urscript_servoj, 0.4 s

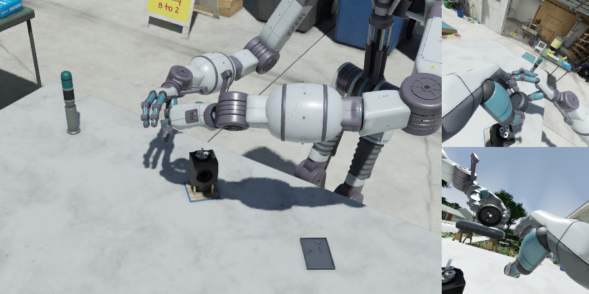R joints 19 21 -8 93 95 -25 -55, 758 -163 212, 61 58 -54, 59 13 80, 84, tips 21 6 153, 34 110 155, 9 110 154. L joints 78 31 -82 79 117 -44 15, 715 -79 280, -50 -60 -62, -83 54 14, 54, tips 22 -19 153, 34 -94 155, 9 -93 154. Torso joints 563. Base. Camera 1482 913 1112, -54 -59 -60, -76 64 5
servoj([0.3367, 0.3672, -0.1432, 1.6235, 1.6653, -0.4391, -0.9513]) # right
rq_move(75) # right
set_thumb([0.021, 0.006, 0.153]) # right
set_index([0.034, 0.110, 0.155]) # right
set_middle([0.009, 0.110, 0.154]) # right
servoj([1.3664, 0.5441, -1.4392, 1.3761, 2.0393, -0.7612, 0.2586]) # left
rq_move(139) # left
set_thumb([0.022, -0.019, 0.153]) # left
set_index([0.034, -0.094, 0.155]) # left
set_middle([0.009, -0.093, 0.154]) # left
set_torso([0.563])
set_base([0.000, 0.000, 0.0000])

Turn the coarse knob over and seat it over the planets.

servoj([0.3346, 0.3655, -0.1423, 1.6205, 1.6678, -0.4404, -0.9553]) # right
set_thumb([0.021, 0.005, 0.153]) # right
set_middle([0.009, 0.111, 0.154]) # right
servoj([1.4186, 0.5562, -1.5240, 1.4543, 1.8687, -0.7221, 0.1635]) # left
rq_move(170) # left
set_thumb([0.022, -0.030, 0.152]) # left
set_index([0.033, -0.089, 0.153]) # left
set_middle([0.009, -0.088, 0.153]) # left
set_torso([0.564])
set_base([0.000, 0.000, 0.0001])
